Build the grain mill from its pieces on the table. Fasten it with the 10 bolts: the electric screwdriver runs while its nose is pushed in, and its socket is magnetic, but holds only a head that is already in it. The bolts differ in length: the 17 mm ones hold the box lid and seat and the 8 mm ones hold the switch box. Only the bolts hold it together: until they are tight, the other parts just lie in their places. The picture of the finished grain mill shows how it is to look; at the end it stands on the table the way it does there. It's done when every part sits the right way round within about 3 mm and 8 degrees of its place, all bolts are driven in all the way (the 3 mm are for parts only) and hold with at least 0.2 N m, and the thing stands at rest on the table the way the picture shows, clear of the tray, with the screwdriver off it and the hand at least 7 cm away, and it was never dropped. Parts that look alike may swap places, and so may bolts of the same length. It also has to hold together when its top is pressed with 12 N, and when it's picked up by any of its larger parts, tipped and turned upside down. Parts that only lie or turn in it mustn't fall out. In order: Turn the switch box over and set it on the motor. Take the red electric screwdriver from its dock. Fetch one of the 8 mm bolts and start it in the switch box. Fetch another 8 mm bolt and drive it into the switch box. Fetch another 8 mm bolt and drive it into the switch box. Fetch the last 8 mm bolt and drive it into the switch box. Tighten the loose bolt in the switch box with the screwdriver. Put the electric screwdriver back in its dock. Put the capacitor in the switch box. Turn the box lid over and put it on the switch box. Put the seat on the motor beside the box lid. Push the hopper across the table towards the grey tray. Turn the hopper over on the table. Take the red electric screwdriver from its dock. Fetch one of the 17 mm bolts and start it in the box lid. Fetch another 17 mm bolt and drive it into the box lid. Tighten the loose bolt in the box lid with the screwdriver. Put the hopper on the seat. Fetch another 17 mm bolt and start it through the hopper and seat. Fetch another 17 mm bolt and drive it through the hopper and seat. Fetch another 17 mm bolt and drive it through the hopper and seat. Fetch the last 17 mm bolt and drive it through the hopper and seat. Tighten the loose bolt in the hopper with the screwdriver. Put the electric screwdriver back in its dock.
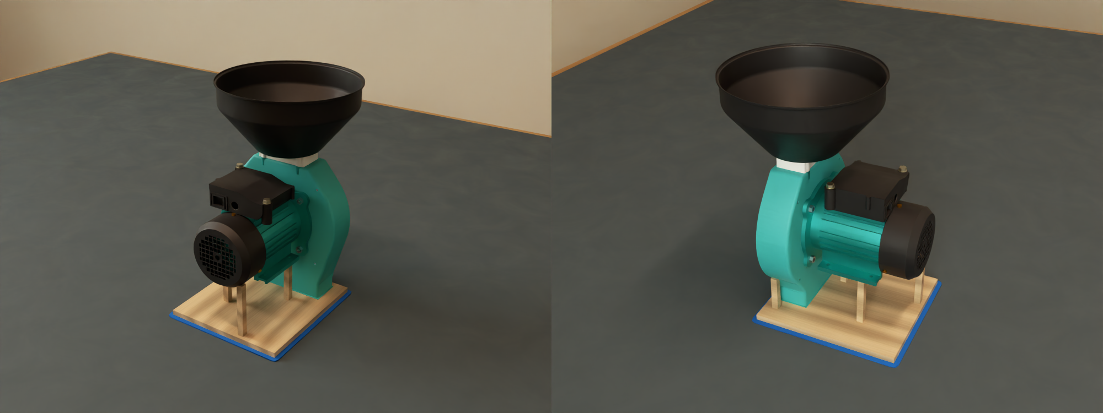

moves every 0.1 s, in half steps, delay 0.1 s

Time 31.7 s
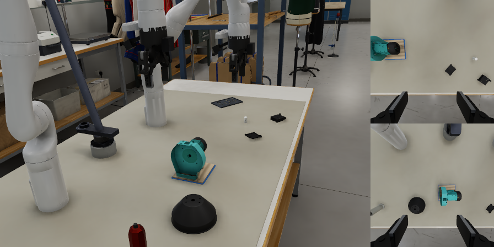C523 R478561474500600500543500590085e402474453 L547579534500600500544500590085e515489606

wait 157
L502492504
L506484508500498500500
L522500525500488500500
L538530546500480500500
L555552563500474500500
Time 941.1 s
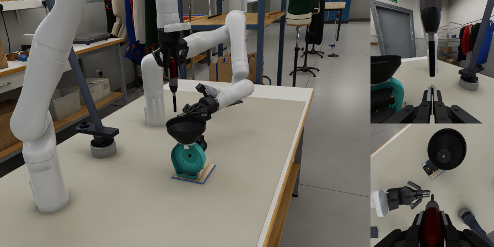C523 R486567524500600501413501450030e434484464 L490612527418511444444502583002e556541621

hold
hold
hold
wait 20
R500508500
R500516500
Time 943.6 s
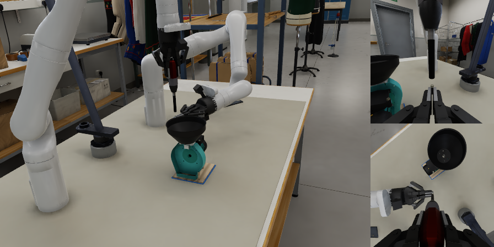C523 R486567524500600501413501450030e434484464 L489613526418512444444501583002e556541621

R498518501
R498510501
R500506500
hold
R500502500
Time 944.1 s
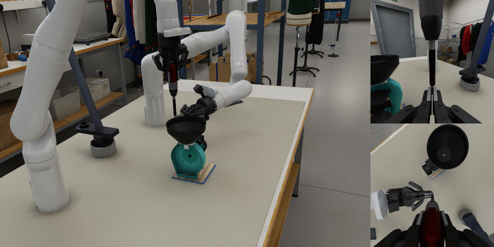C523 R486571524500600501413501450030e434484464 L489613526418512444444501583002e556541621

R500502500500496500500e509504496
R500502500500476500500
R501502502500454500500e520510486
R501500502500444500500
R500500500500442500500
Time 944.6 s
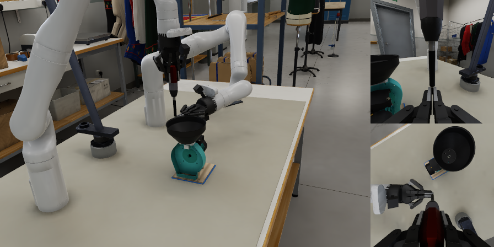C523 R486571524501600501423501436030e437485463 L489613526418512444444501583002e556541620

R500500500500442500500
R498502501500442500500
R499500503500440500500
R501500502500440500500e522512486 L499498498
R501500502500440500500
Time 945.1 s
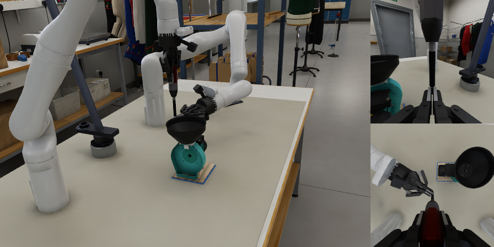C523 R486571525500600500473500404030e442488460 L489613526418512444444501583002e556541620

R501500502502440499500
R500500500503440501500
hold
R501500502502504499500
R501500502502520499500
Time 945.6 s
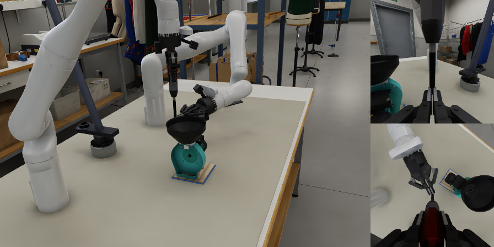C523 R486572525500600500516500401030e445490458 L489613526418512444444501583001e556541620

hold
R499498503500504500500
hold
L500500500
hold
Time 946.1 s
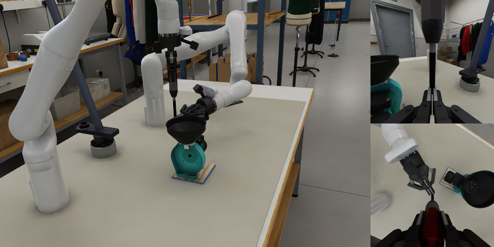C523 R486572525500600500506500400030e445489459 L489613526418512444444501583001e556541620

hold
hold
hold
hold
hold
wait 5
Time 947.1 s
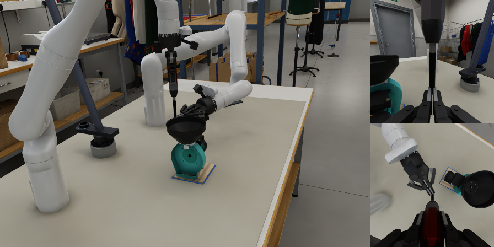C523 R486572525500600500506500400030e444489458 L489613526418512444444501583001e556541620

hold
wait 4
L500500500500500500514
L500500500500500500508
hold
hold
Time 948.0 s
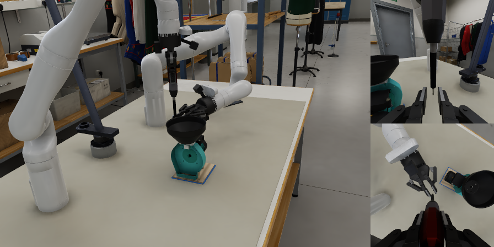C523 R486572525500600500506500400030e444489458 L489613526418512444444501583019e556541620

hold
hold
hold
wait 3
R500494500 L503500501
R500482500 L514498511
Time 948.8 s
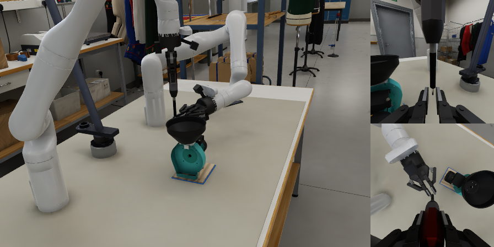C523 R486572525500600500506500400030e444489458 L489613526418512444444501583014e556541620

R500466496500502500500 L529496520
R507450477500508500500 L544496530507498501500
R517442455500516500500 L551498536518498505500e484466507
R525440434500526500500 L556502541533494509500
R528444421500530500500 L553504540544492515500
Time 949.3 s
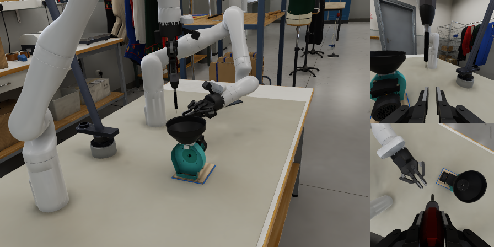C523 R488561519500600501498501400030e441487457 L499612534419515444442492581014e554537624

R531452414500532500500e481492463 L554506537552490518500
R535464407500532500500 L552508538556488517500
R537480402500532500500 L553510540556486517500
R537494407500530500500 L554512542556484517500
R531514422498524501500 L553512540556484517500
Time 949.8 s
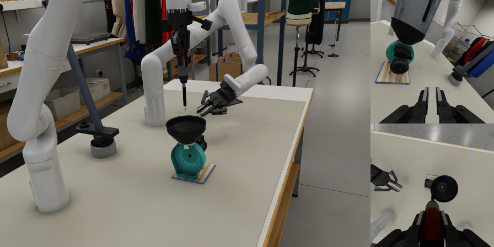C523 R497552495500600501469501405030e436485447 L513614545422530445438448559014e547523620

R523532444498518501500 L553510540553482516500
R512550468 L554510542553478516500
R505560487499504498500 L552512542553476516500
R501560497 L551512541552476514500
R501552497e508506488 L549510541552474514500
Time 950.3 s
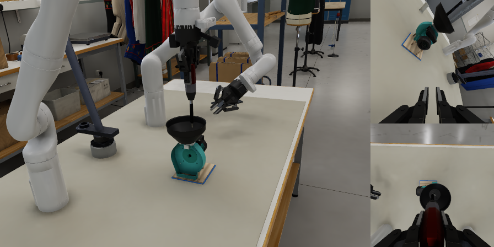C523 R501563485500600500459500409030e435485442 L526616557427545449441420514014e543516614

R502540499 L546510543551472512500
R499526503 L543512546550470513500
R499512503 L541510547549468511500
L536510552549468511500
R500498500 L532508551546466510500
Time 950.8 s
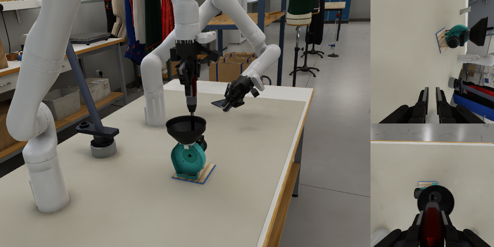C523 R502572484500600500459501409030e436486440 L538618569434559454455420461014e540512609

L528510553546464510500e487486477
L526512557546462510500
L523512556544462509500
L522512558543460507500
L518510560543460507500
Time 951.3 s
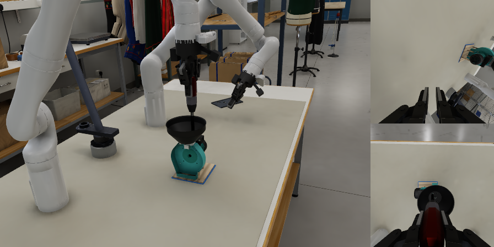C523 R502571484500600500459501409030e436486440 L544620583443572460483442421014e537508605

L514510560542458505500
L511512559540456506495
L506512563539456504500
L503512565537456503500
L503508565536454501500
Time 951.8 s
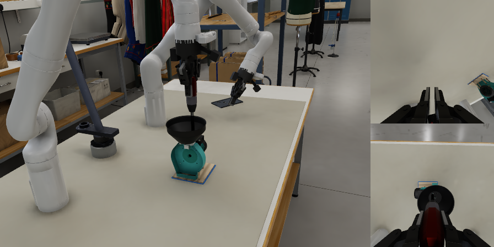C523 R501571484500600500459501409030e436486440 L547623598453582467521475406008e534505602

L500510568537452503500
L498508569534450502500
L499510571533450500500
L499510571532450499500
L500510568530450498500e494496487
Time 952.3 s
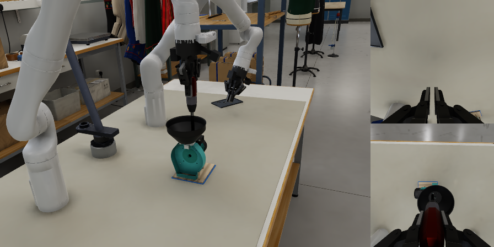C523 R502571484500600501459501409030e436486440 L547626616465590475562503422008e530501601

L503510569527448497500
L504510566527448497500
L502510567526446495500
L500510568524446494500
L501510570523446492500
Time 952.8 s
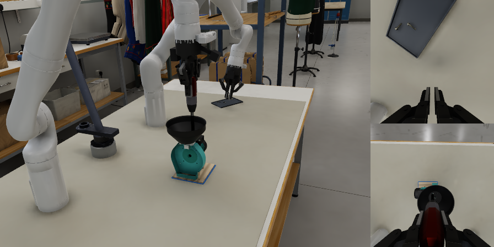C523 R501571484500600500459501409030e436486440 L548629633478596484592515463008e530501599

L500512568521446493500
L499510566518444492500
L501510570517444490500
L501510570517444488500
L499512566515446489500
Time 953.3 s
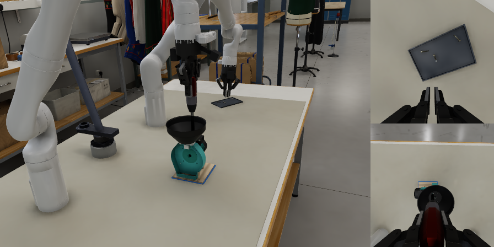C523 R501571484500600501459501409030e436486440 L549632651492599493598509515008e531502602

L497516556513454490500e514514511
L495522542509464491500
L497526523504480494500
L500524509
hold
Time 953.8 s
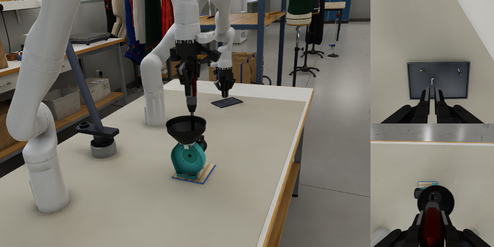C523 R501571484500600501459501409030e436486440 L549637662500600499589500546008e535506606

L500504500502500499500
hold
hold
hold
hold
hold
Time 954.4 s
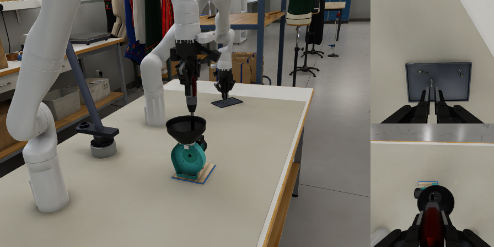C523 R502571484500600500459501409030e436486440 L549638662500600500589500546008e535506606

hold
hold
hold
hold
hold
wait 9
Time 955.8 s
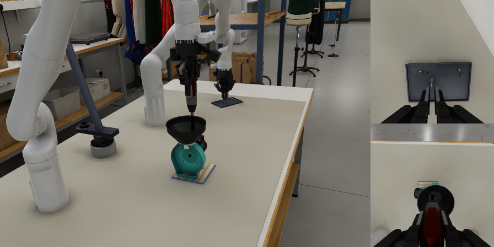C523 R501571484500600500459501409030e436486440 L549638662500600500589500546008e535506606

hold
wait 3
R497500499
R494502496
R492502497
R495502498
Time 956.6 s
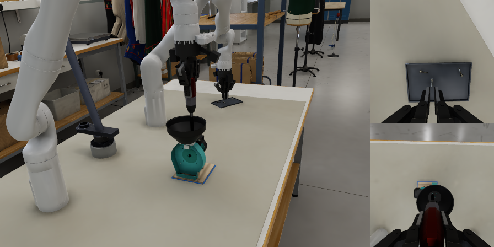C523 R501572484500600500459501409030e436486440 L549638662500600500589500546008e535506606

R498502501
hold
R500500500
R500502500
hold
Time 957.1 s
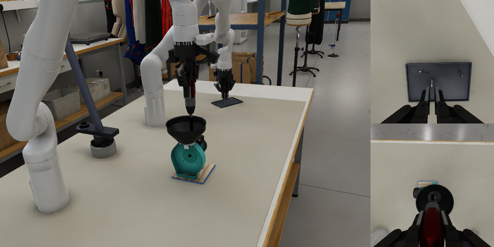C523 R500572484500600500459501409030e435486440 L549638662500600500589500546008e535506606

hold
hold
hold
hold
hold
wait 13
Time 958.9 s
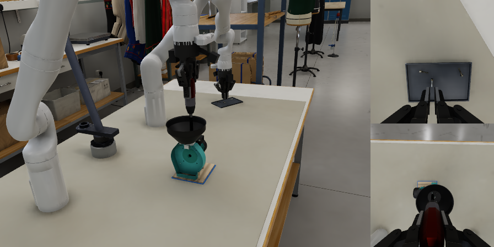C523 R500572484500600500459501409030e435486440 L549638662500600500589500546008e535506606

hold
R500500500
R500498500
R500496500
R503496501
R507496501
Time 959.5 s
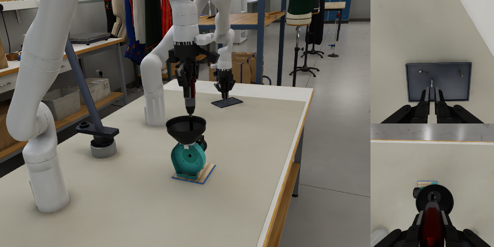C523 R500572484500600500459501409030e435486440 L549638662500600500589500546008e535506606

R509496500
R504498500
R502500499
hold
R502500499
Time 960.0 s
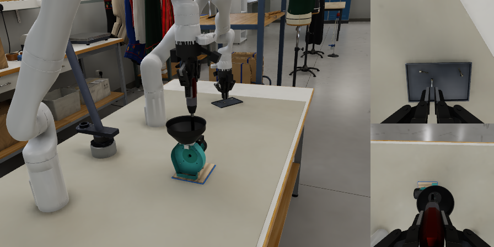C523 R502572484500600500459501409030e436486440 L549638662500600500589500546008e535506606

R500502500
hold
R500500500
hold
hold
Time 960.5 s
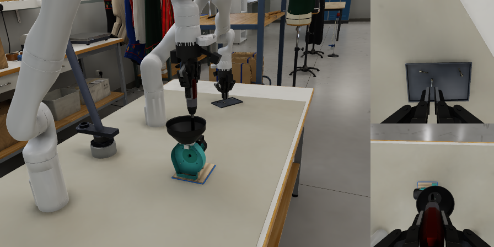C523 R502573484500600500459501409030e436486440 L549638662500600500589500546008e535506606

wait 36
R500502500 L502510499
R500508500 L502522499
R500508500 L500528500
R500506500 L500524500500498500500
L498520501
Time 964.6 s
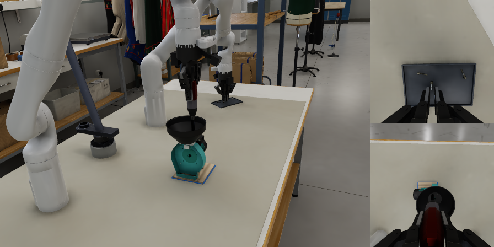C523 R502575484500600501459501409030e437487440 L549642662500600500589500546008e537508608

L498516501
R499500498 L500508500
hold
hold
hold
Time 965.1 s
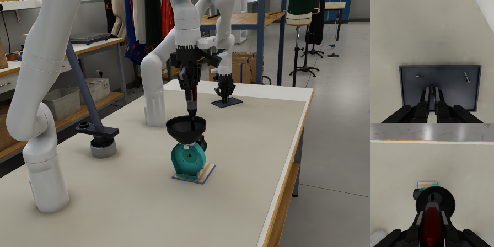C523 R502575484501600501459501409030e436487439 L549645662500600500588500547008e539510609

hold
hold
hold
hold
hold
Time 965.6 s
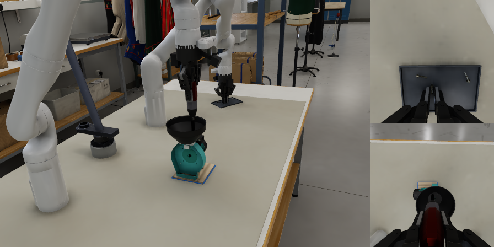C523 R502575484500600501459501409030e436487440 L549645662500600500588500547008e539510609

hold
hold
hold
hold
hold
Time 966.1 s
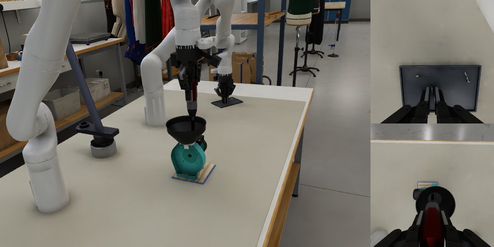C523 R502575484500600501459501409030e436487439 L549645662500600500588500547008e539510609

hold
hold
hold
hold
hold
